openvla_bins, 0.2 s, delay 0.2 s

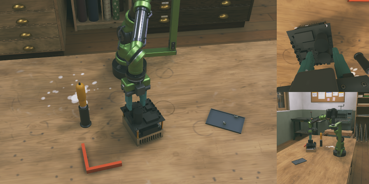R -9 44 1307, 0 75 66, -90 29 -33, 45. Camera 1070, 0 -75 -66

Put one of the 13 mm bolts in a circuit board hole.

128 127 127 128 128 128 121
